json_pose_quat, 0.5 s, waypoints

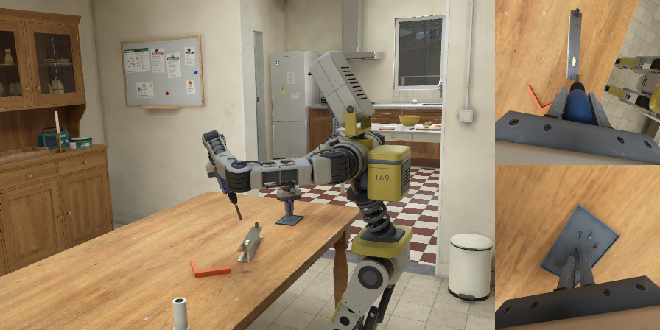R 506 -405 794, 0 0 -100, 62 78 0, 10. L 478 161 1050, -14 -29 -95, -97 -15 19, 37. Base. Camera -454 1612 1481, 50 -85 -19, -87 -50 -4
{"right": {"position": [0.506, -0.405, 0.794], "rotation": [0.001, 0.328, 0.945, -0.001], "gripper": 0.010}, "left": {"position": [0.478, 0.161, 1.050], "rotation": [0.159, 0.757, -0.633, 0.043], "gripper": 0.037}, "base": [0.000, 0.000, 0.000]}

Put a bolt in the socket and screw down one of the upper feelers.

{"right": {"position": [0.506, -0.405, 0.776], "rotation": [0.001, 0.316, 0.949, -0.001]}, "left": {"position": [0.477, 0.161, 1.051], "gripper": 0.027}}
